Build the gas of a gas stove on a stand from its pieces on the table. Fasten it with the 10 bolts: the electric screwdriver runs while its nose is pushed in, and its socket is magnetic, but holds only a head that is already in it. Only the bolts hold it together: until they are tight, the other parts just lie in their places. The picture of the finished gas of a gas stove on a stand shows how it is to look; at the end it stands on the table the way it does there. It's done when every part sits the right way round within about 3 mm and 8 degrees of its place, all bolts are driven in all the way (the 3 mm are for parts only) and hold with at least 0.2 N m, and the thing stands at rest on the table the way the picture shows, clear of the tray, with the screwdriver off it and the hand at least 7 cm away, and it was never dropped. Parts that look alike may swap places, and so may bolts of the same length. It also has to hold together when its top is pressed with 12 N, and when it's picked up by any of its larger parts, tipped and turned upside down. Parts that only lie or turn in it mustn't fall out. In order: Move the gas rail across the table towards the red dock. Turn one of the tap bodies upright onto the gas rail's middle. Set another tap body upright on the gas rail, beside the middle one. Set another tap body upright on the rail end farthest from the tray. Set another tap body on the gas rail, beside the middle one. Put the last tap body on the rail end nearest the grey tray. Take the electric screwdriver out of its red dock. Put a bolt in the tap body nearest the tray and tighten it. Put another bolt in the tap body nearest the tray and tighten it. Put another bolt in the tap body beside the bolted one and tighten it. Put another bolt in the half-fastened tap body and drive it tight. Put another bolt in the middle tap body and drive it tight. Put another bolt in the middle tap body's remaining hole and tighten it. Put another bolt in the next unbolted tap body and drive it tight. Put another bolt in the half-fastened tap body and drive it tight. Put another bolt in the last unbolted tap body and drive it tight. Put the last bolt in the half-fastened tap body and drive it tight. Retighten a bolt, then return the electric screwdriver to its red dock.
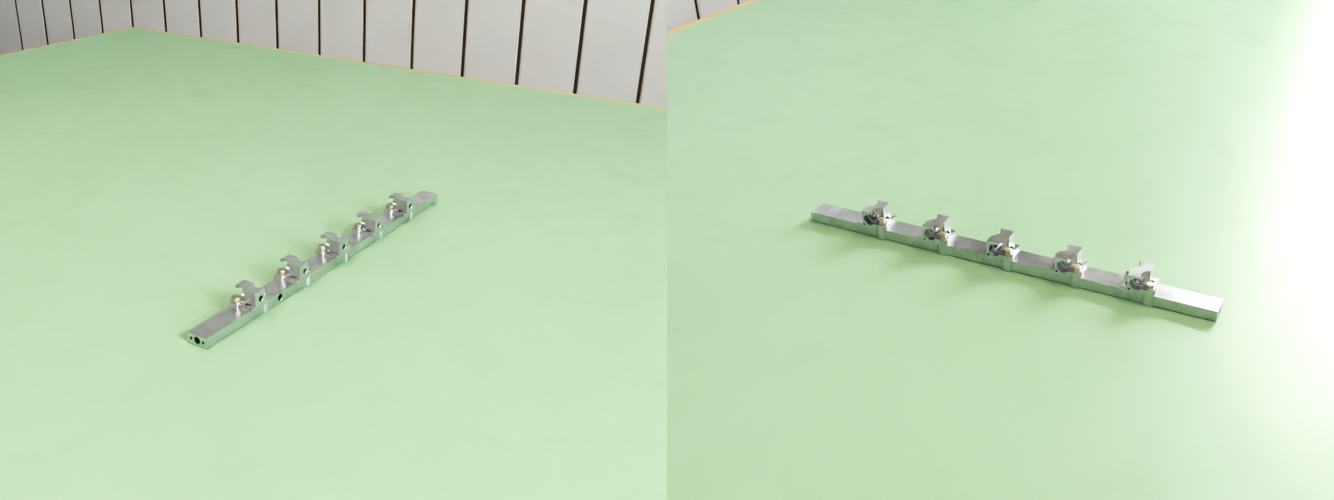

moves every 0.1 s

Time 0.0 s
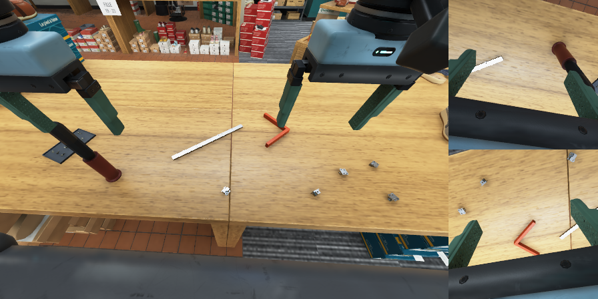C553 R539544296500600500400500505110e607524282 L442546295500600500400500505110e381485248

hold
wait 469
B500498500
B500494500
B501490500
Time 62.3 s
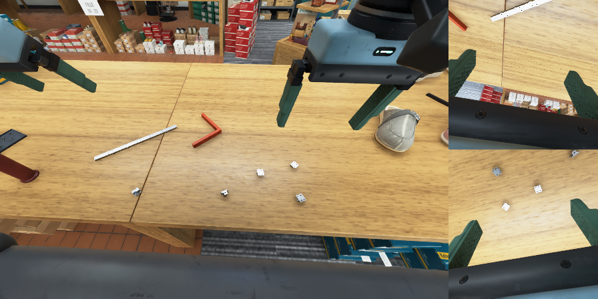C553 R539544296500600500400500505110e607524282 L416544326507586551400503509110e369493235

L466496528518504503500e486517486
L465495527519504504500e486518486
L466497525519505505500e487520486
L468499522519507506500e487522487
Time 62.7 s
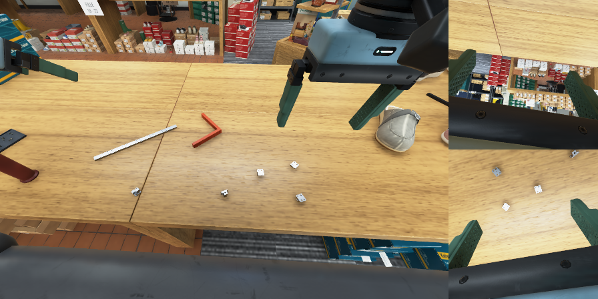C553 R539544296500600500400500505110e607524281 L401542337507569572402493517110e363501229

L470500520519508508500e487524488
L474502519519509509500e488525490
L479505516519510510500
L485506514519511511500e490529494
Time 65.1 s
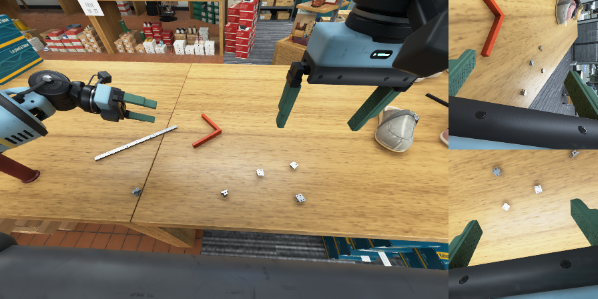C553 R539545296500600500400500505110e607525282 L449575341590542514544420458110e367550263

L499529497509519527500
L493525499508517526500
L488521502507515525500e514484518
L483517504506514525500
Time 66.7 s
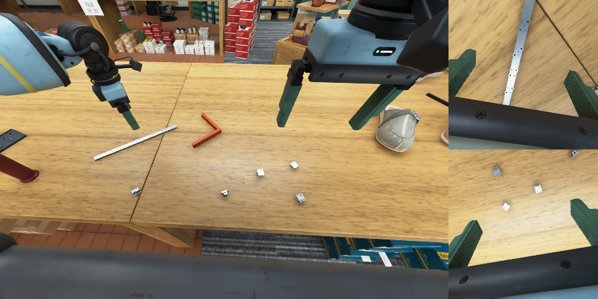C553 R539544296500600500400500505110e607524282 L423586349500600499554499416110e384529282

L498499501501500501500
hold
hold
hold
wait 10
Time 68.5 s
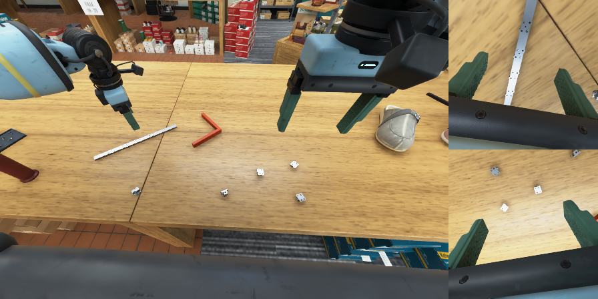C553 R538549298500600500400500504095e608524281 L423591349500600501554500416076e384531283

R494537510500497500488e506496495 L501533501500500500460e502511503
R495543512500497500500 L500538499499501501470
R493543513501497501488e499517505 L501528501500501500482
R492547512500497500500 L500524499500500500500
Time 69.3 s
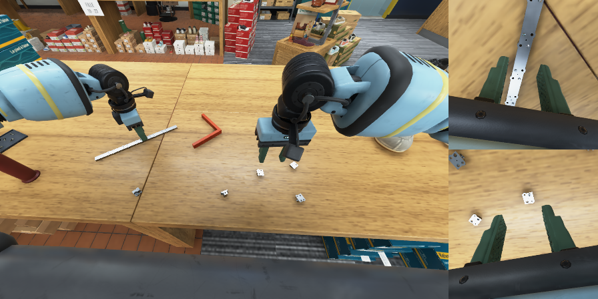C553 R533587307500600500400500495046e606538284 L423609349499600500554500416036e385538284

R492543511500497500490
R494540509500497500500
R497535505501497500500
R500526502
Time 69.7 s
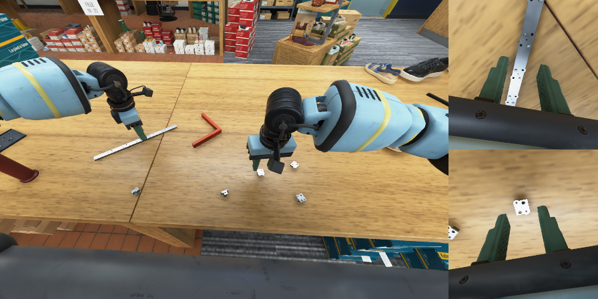C553 R530605311500600500401500490036e603546285 L423607349500600500554500416036e385537284

R500516501
R500507500
R500502500500500500503
hold
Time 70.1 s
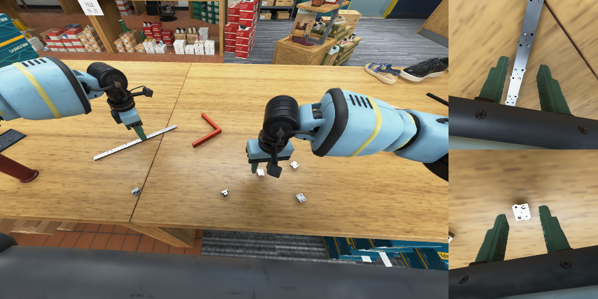C553 R530608311500600500401500489039e603548285 L423607349500600500554500416036e385537284

R500500500500500500495
hold
hold
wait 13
L500504501
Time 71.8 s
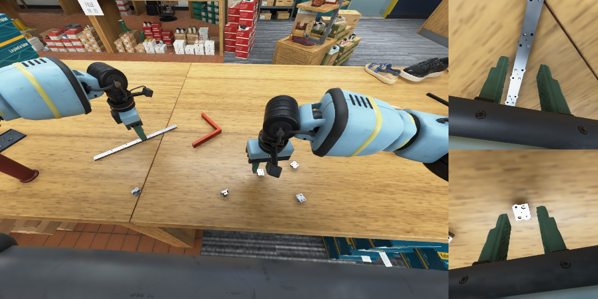C553 R530608311500600500401500489034e603548285 L423607349500600500554500416036e385537284

L500509502
L500512502
L500513502
L500511501
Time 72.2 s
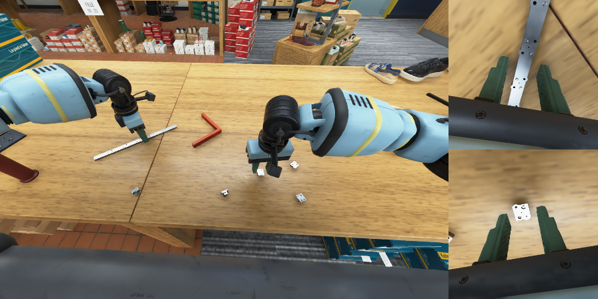C553 R530608311500600500401500489034e603548285 L423613350499600500554500416036e386539285

L500508500
hold
hold
L500500500500500500464
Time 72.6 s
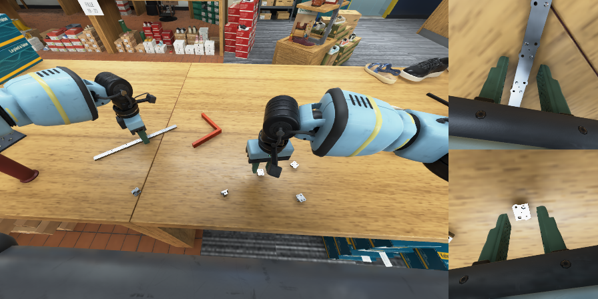C553 R530608311500600500401500489034e603548285 L423614350499600500554500416036e386540285

hold
hold
hold
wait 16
L500499500
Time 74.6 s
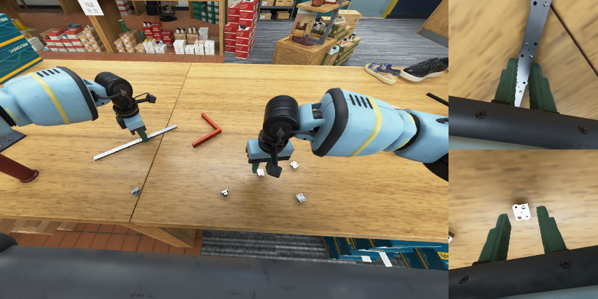C553 R530608311500600500401500489034e603548285 L423614350499600500554500416015e386540285

L500493500
L499486500500502500500
L490480498500506500500
L478478496500511500500
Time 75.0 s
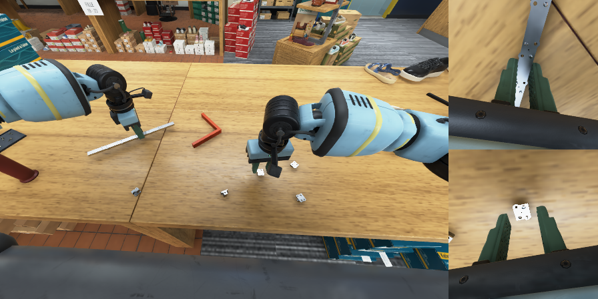C553 R530608311500600500401500489034e603548285 L420608349499600500548500412015e384538283

L464485495500514500500
L454494494500516500500
L450500493499516500500
L450502493499515500500e483499482
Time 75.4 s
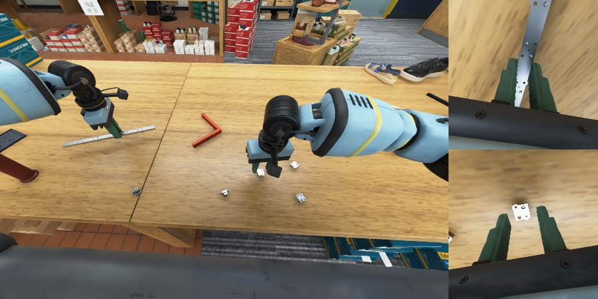C553 R530608311500600500401500489034e603548285 L400605346500600499526499403015e376537276

Re500499500 L449501492500515500500
L449500491500515501500e485502482
Re500496499 L454505494501516501500
R501502499499500500500 L461517494499515501500
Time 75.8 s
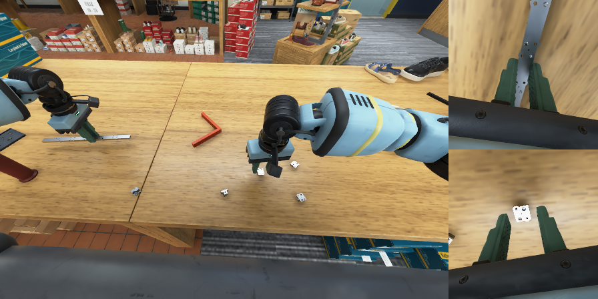C553 R531608311500600500401500489034e603549285 L379607343500600500503500400015e370538269

R500499501 L477515499500510500500
L492519499500505500500
L500511501
L501505500
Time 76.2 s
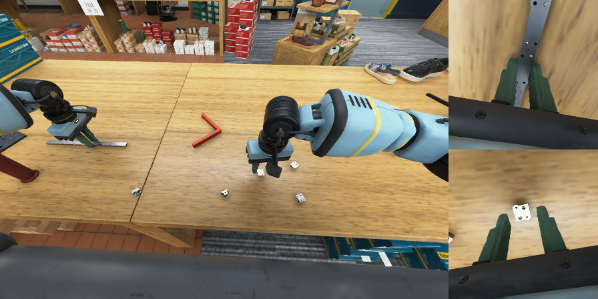C553 R531608311500600500401500490034e603548285 L375614343500600500496500400015e370540268

L500502500
L500502500
hold
L501501500500501500500
hold
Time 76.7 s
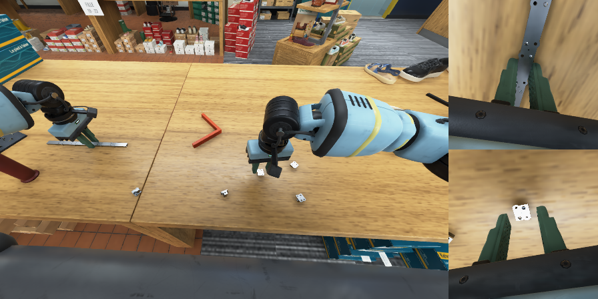C553 R531608311500600500401500490034e603548285 L375614343500600500495500400015e370541269

hold
hold
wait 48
R500501500
R501505501
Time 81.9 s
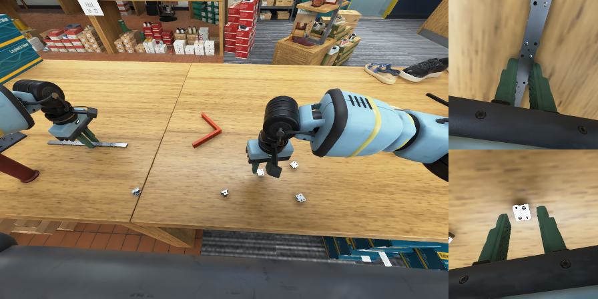C553 R531609311500600500401500490034e603548285 L375614343500600500495500400015e370541269

R502509501
R501510500
R500508500
hold
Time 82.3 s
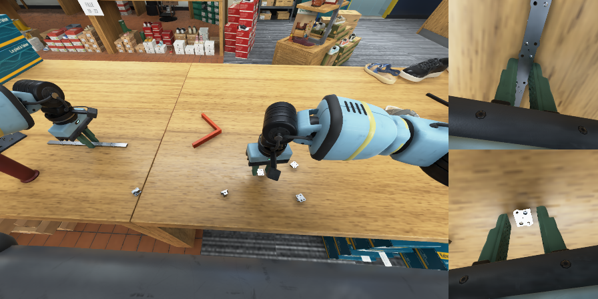C553 R531612311500600500401500490034e603550285 L375614343500600500495500400015e370540269

R500501500
R500500500500500500466
hold
hold
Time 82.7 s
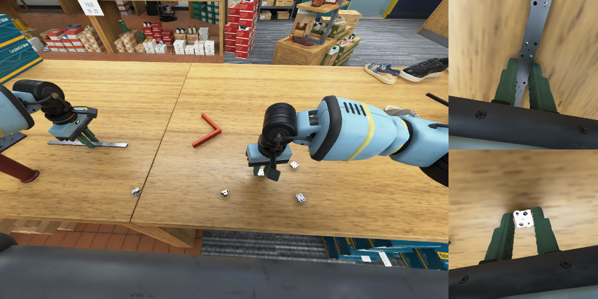C553 R531613311500600500401500490019e603550284 L375614343500600500495500400015e370541269

hold
hold
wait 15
R500499500 L500501500500500500515
R499492500500502502500
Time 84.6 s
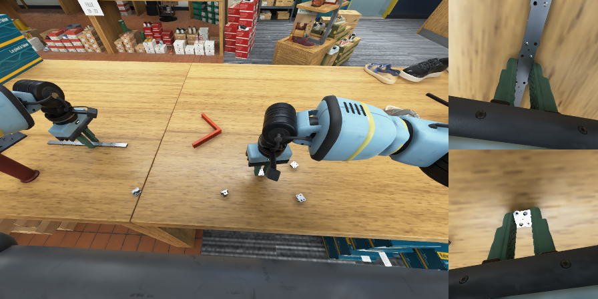C553 R531612311500600500401500490020e603550284 L375615343500600500495500400023e370541269

R498485500500505505500 L500499500
R497482500500512511500 L500490500500500499500
R496482500499518517500 L503480500500500496500
R495482500497521520500 L517471497500500490500
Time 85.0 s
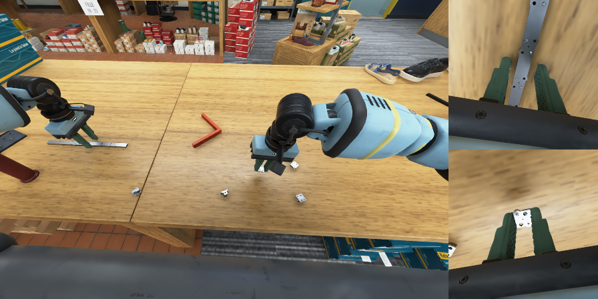C553 R530605311484599501401484507020e610550281 L376610343502600500495500400030e370539268

R493482501495521520500 L531469493499500484500
R491482501494520520500 L542474489499500481500
R490483501493520521500 L550481487499500480500
R491482501491520521500 L553485487498500481500
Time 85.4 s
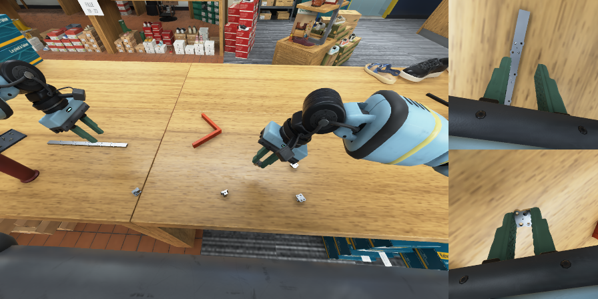C553 R526597311455589502418458539020e618554273 L393599339528596499495501400030e367538263

R491481501490519521500e515506484 L554486488498500481504
R490481502489518521500 L553487488499500481500
R489482502487517521500 L551486487499500481497
R488482501485515521500 L552485486499500481500
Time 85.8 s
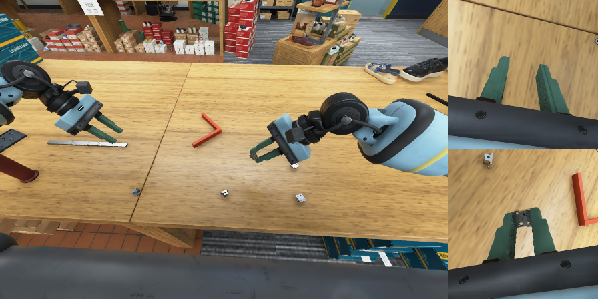C553 R522589312430571504449446567020e624557267 L416593333553585497495500400032e365540261

R488482501485514521500 L553486486499500481500e498503496
R489481501484513521500 L553486486498500481500
R489481501483512522500 L553485486499500481500
R489482501482510522500 L552486486499500481500
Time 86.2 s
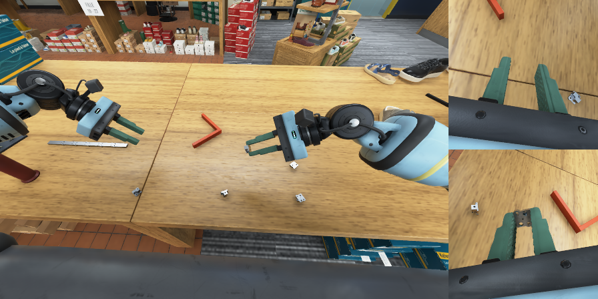C553 R517581313412547505481454587020e625563262 L439587327574567496495500400031e365543261

R489482502481508521500 L552486487499499481504
R488483502480507521500 L552485487499499481500e504508506
R487485501480505521500 L551484487499500481497
R487489501481504520500 L550483486499500481500
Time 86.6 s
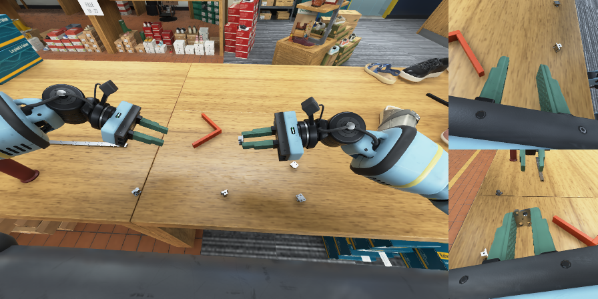C553 R512573313402518506502480598020e623572260 L462580321590544496495500400033e366546263

R486493501483503518500 L550484486499500481500
R486497501489501513500 L551486488499500481500
R488499500494500507500 L550488489499500481500e517524516
R494500500 L547491491499500482500
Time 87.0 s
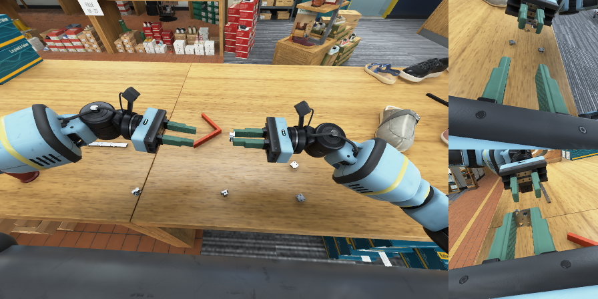C553 R506571314400500506506499600020e618581259 L484574316598517495495500400033e372555269

L543493493499500485504
L532496496500500490500
L519498499500499495500
L508499500500499498497
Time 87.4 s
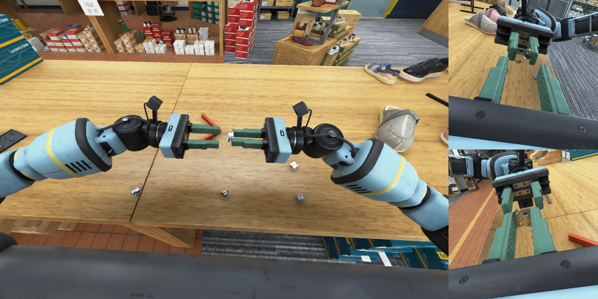C553 R506572314400500506506499600020e618581259 L499572314600501495495500400037e380565274

hold
hold
hold
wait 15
L503500500
